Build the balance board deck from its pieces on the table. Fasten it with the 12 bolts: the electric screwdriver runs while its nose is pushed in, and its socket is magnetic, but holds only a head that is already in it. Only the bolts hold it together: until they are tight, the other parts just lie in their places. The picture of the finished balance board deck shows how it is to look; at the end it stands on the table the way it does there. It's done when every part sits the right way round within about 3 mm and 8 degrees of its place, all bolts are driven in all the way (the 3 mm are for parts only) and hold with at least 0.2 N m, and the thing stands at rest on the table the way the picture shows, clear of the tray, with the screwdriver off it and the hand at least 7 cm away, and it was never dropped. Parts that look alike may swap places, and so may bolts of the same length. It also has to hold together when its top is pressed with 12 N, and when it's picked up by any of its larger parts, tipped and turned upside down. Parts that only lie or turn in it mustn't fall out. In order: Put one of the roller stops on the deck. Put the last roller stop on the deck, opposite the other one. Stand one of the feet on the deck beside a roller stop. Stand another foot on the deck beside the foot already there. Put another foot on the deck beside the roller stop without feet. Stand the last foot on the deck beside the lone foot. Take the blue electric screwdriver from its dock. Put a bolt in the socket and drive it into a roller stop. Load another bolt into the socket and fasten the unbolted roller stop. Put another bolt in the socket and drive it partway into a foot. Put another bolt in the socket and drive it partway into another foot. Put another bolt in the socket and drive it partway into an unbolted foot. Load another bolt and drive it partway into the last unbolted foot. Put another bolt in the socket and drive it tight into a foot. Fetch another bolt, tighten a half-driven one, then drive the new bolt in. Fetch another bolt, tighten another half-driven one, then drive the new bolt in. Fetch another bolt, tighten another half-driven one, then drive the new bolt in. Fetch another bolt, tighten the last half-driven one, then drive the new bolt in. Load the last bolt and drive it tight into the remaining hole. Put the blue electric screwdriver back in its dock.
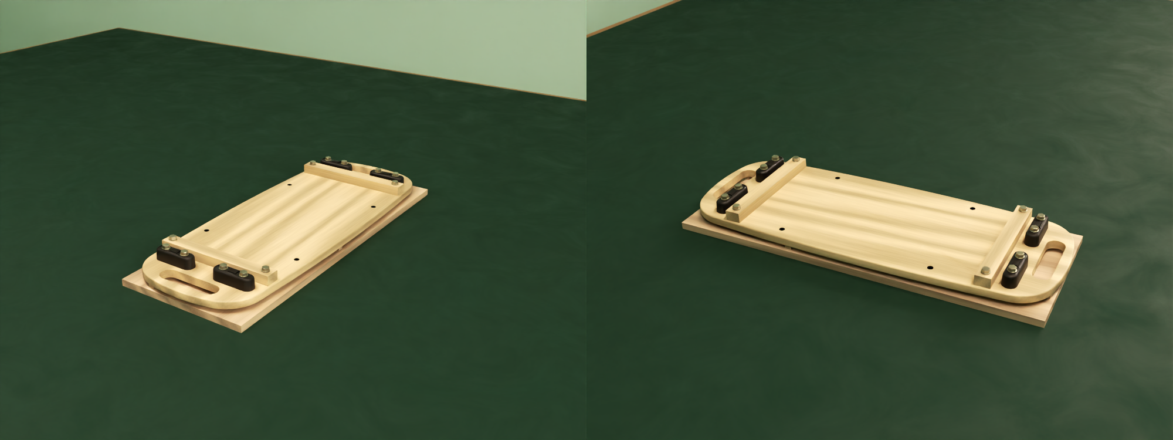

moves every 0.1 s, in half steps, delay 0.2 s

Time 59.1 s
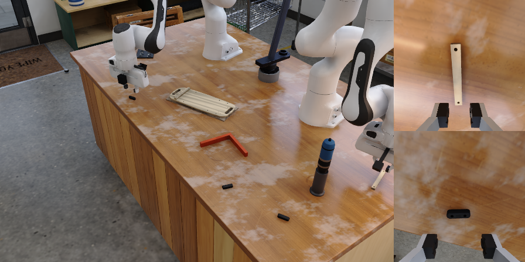C537 R424715611500600500581500442049e474589684 L651716478499600501425498566024e626571534

L497542490500494500500e490530451
L500538493
L499530498
L501518502
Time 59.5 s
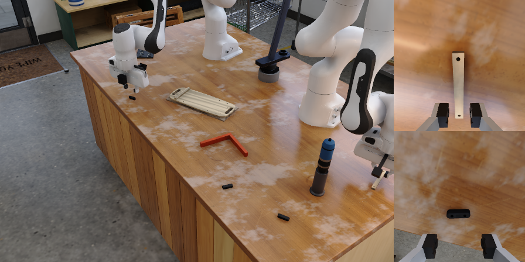C537 R424715611499600500581500442049e474589684 L651722477498600501423498564024e625576526

L498510501
L502504499
hold
L500500500
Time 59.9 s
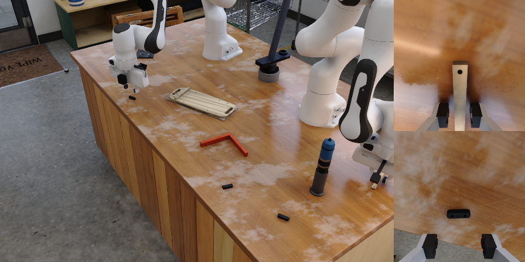C537 R424715611499600500581500442049e474589684 L651727476499600501423498564024e626579522

L500498500500500500477
hold
hold
hold
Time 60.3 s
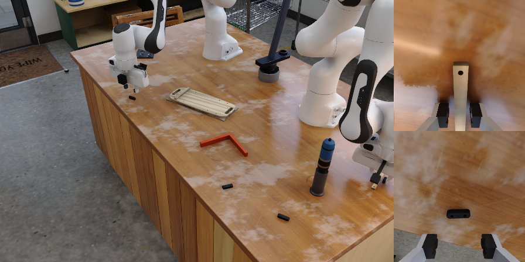C537 R424715611500600500581500442049e474589684 L651727476498600501423498563023e626579522

hold
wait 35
Le490502497
Le477504495
Le464506491
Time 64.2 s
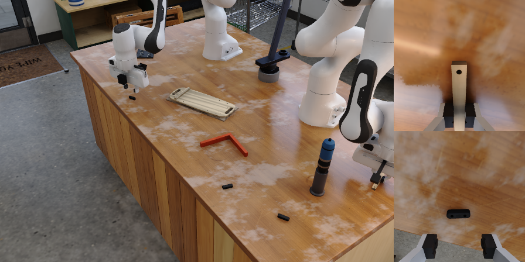C537 R424715611500600500581500442049e474589684 L651727477498600501423498563012e626579522

Le456508490
Le451510490
Le447512491
Le445514492
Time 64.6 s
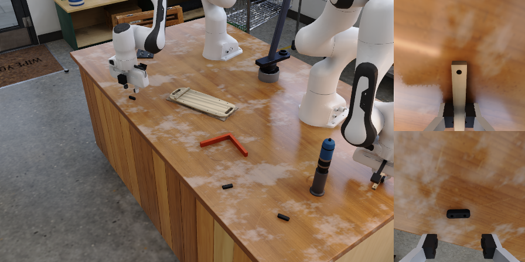C537 R424715611499600500581500442049e474589684 L651727477498600501423498564012e620580520

Le442516494
Le438518495
Le433522496
L500502500e430528498
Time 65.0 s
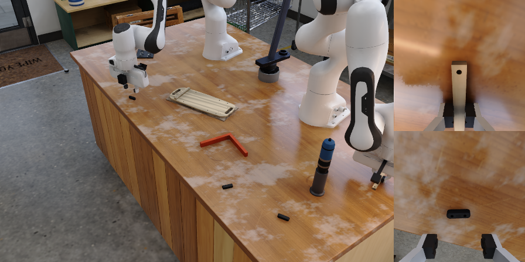C537 R424715611499600500581500442049e474589684 L651727477498600501423498563012e608582519

Le426532499
Le422538501
L499498498e431534507
L499490498
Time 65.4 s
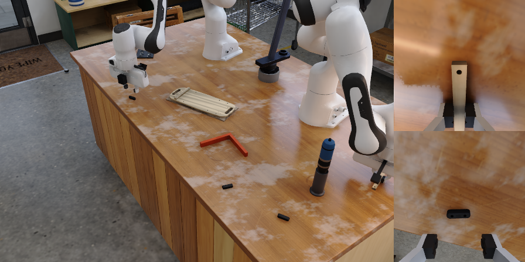C537 R424715611500600500581500442049e474589684 L651727477498600501423498563012e594588518

L498478501
L498460501
R500500500 L497442500500502500500e501460546
L494426499500506500500
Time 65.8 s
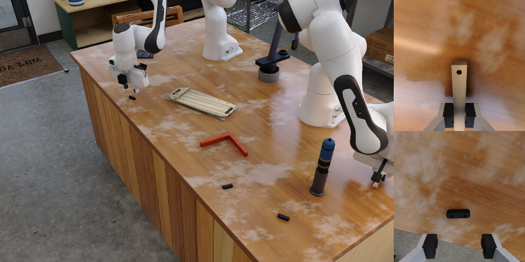C537 R424715611500600500581500442049e474589684 L651725477499600501423498563012e586591520

L487416499502510499500e493452576
L480406497502512499500e481460587
L476400497502514499500
L478396501500514500500e461486594
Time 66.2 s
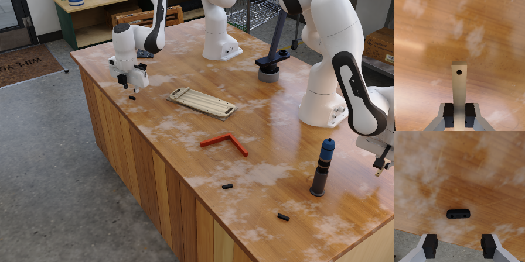C537 R424715611500600500581500442049e474589684 L650710476499600501425499566012e586581533

R500500500 L474398501500516500500
L464404501502522499500
L451414503502532499500
L436426504503542500500
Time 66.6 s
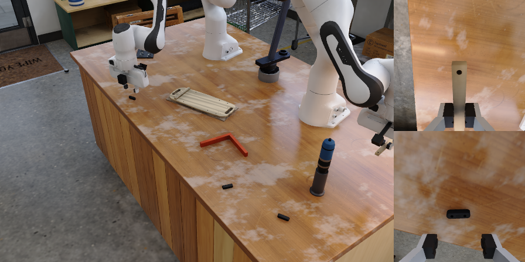C537 R424715611500600500581500442049e474589684 L645688476499600500433499574012e578577554

L423438506503552500500
L413450508502560499500
L405458511500566500500
L401468516501566502500e507508579
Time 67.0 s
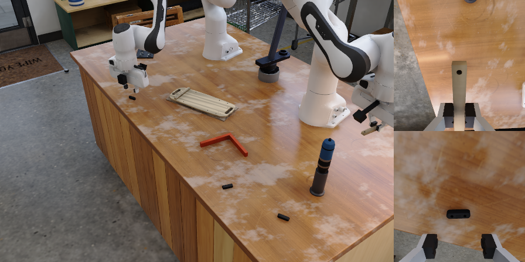C537 R424715611500600500581500442049e474589684 L632671477499600501458499591012e570580571

L402480521503566500500
L405496526502564499500
L408510533500562500500
L410524542500562500500e528504564
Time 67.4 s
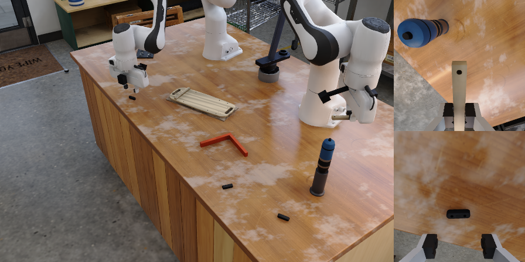C537 R424715611500600500581500442049e474589684 L612664480500600502505498600012e570583589

L409532545500562500500
L412534545501562502500
L415534543501562502500
L412534545501560502500
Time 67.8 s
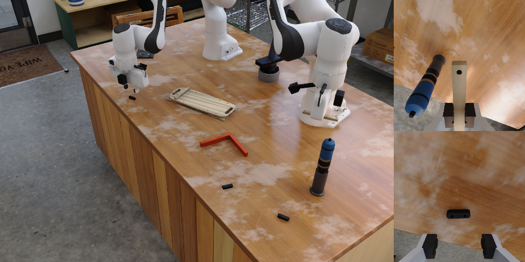C537 R424715611500600500581500442049e474589684 L592669488502600502550498586012e575584602

L409532548500560500500e537490525
L407532549500560500500
L410536549500560503500
L413538550500558503500
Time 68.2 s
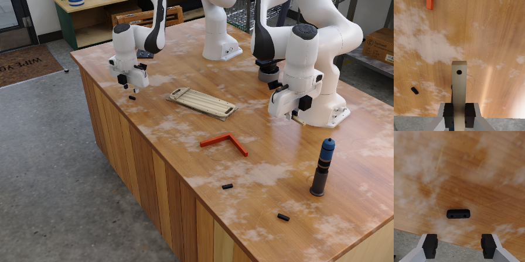C537 R424715611500600500581500442049e474589684 L573676498503600502584497554012e582583609

L421538554500554500500
L434536566500546500500
L445536578500538503500e532494514
L454538587500530503500
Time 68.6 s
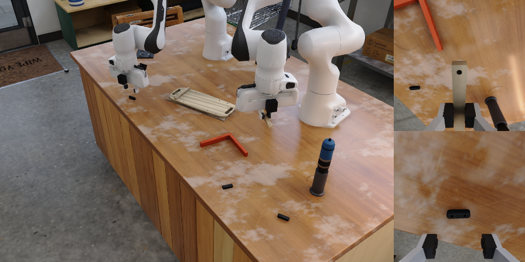C537 R424715611500600500581500442049e474589684 L554684508503600501599497513012e587581610

L463540593500526500500
L468538596500526500500
L471536594500524500500
L471536594502524499500
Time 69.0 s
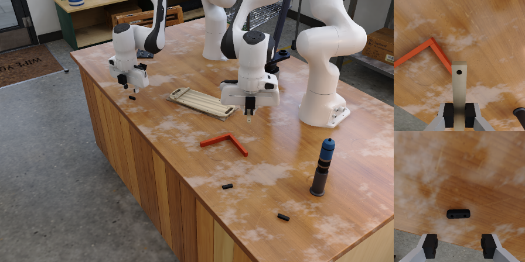C537 R424715611500600500581500442049e474589684 L543692526503600500599497488012e594580615

L470536595503524500500
L465536596501524502500
L465536596500524500500
L467536595500524500500e503500500
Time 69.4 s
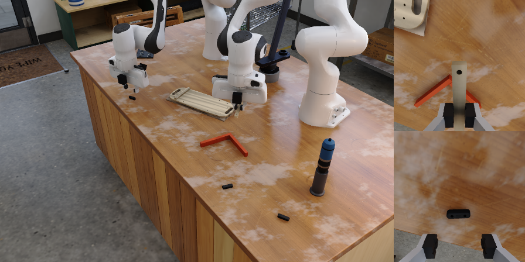C537 R424715611500600500581500442049e474589684 L536700547503600499595497470012e600581618

L468534594501524502500
L469534591501522502500
L470536582501520502500
L477538565502516499500
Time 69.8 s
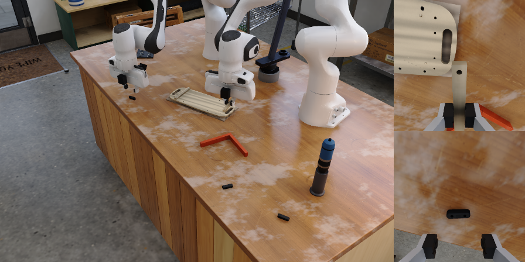C537 R424715611500600500581500442049e474589684 L529708567502600499589497454012e601582620

L485536545502512499500
L491532521
L497528507501502502500
L500520500
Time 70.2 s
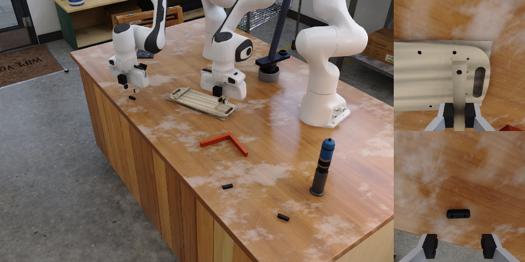C537 R424715611499600500581500442049e474589684 L524716582503600499582497443012e598586624

L500510497
L500504497
hold
L500500500
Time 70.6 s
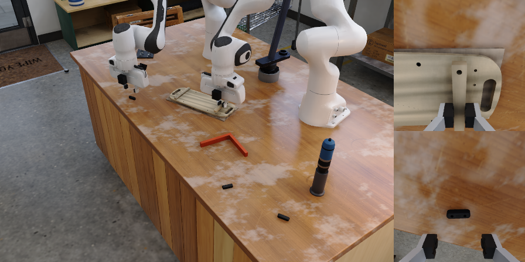C537 R424715611499600500581500442049e474589684 L524721583502600499581498442012e595589625

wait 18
L500502500
L500506500500498500500e499510508
L499510498
L500510500
L502508499
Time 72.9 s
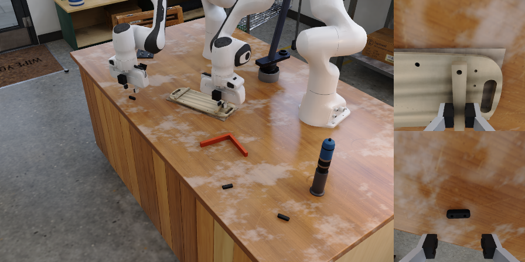C537 R424715611500600500581500442049e474589684 L524721583502600499582498443012e594590626

hold
L500502500
hold
L500502500
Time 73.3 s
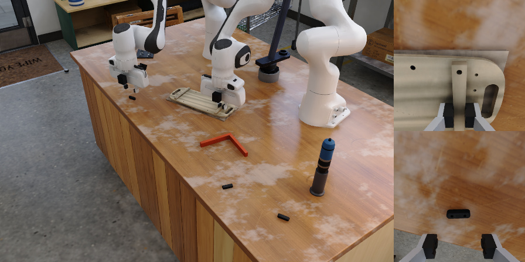C537 R424715611500600500581500442049e474589684 L524723583502600499582498443012e594591627

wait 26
L500502500500500500515
L500502500500500500508
hold
hold
hold
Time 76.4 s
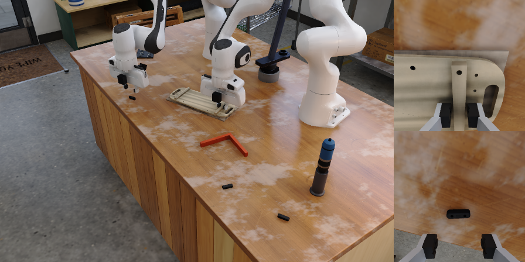C537 R424715611500600500581500442049e474589684 L524723583502600499582498443020e593591627

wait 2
L500498500
L502494499
L503486500
L500478497
L499466491500504500500
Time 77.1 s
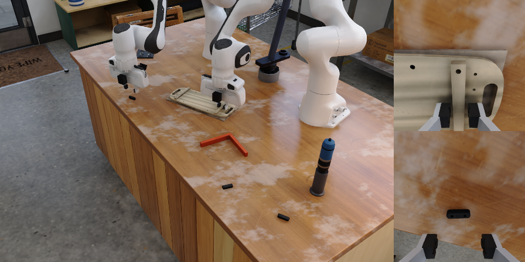C537 R424715611500600500581500442049e474589684 L524722582502600499582498443020e594591627

L499456478500512500530
L499452461500524500500e516468471
L500452441500534500500
L497456424500544500500
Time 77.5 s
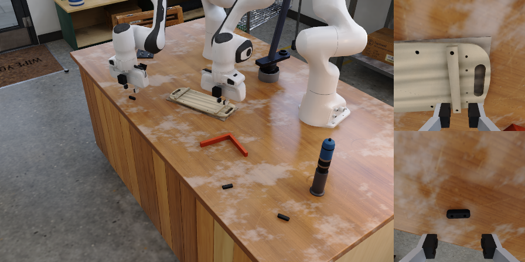C537 R424715611500600500581500442049e474589684 L524714579502600499578498437020e597585622

L498460411500550500500
L499466405498552501500
L498470404498554501500
L499474402499556498500e477482450
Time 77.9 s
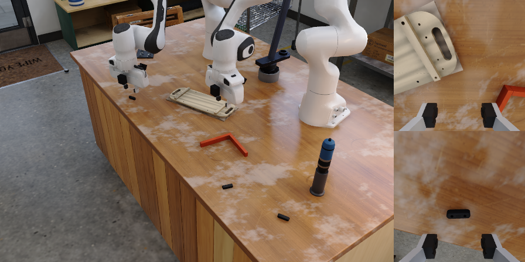C537 R424715611500600500581500442049e474589684 L524705562502600499552498415050e597578612

L500476400499556498500
L501480398498556501500
L501484398498554501500
L500490400500556500500
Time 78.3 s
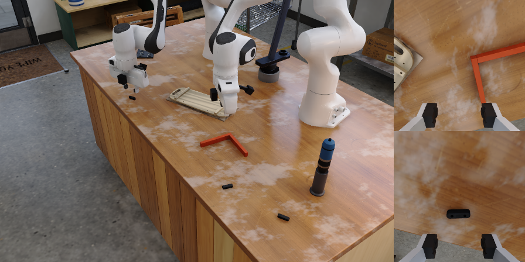C537 R424715611499600500581500442049e474589684 L523700541502600498511498401050e592573600

L498494401500556500500e469498439
L500498400498556501500
L498504401498556501500
L497512399498556501500e454520452
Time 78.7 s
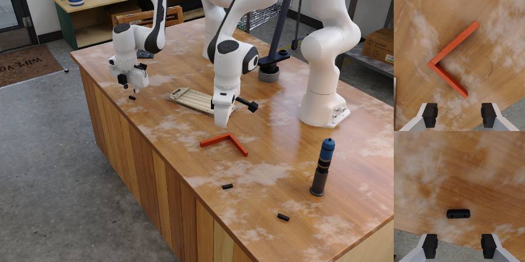C537 R424715611499600500581500442049e474589684 L524698520501600498468499405050e587571585

L498518401500556500500
L498522401500556500500
L498526401500554503500
L498532404500554503500e450540447
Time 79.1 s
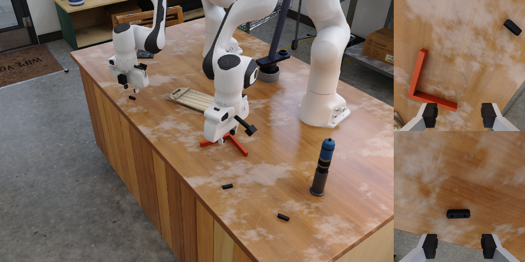C537 R424715611499600500581500442049e474589684 L523700498501600499431500428050e578575574

L498534408498550501500
L499538422498544501500
L500540438498534501500
L501540460500522500500
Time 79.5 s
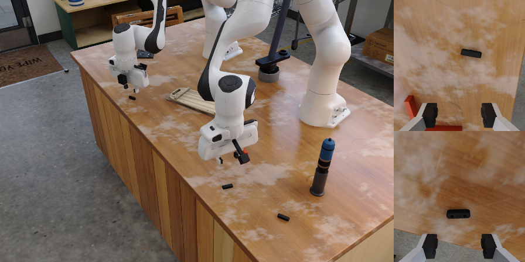C537 R424715611499600500581500442049e474589684 L523707478500600499408500461050e567583562

L501534477501512502500
L502524489500504503500
L500514497
L500508503
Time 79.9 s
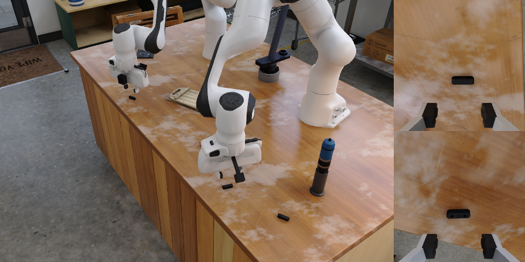C537 R424715611499600500581500442049e474589684 L523715470500600500403500476050e562590553

hold
hold
hold
hold
hold
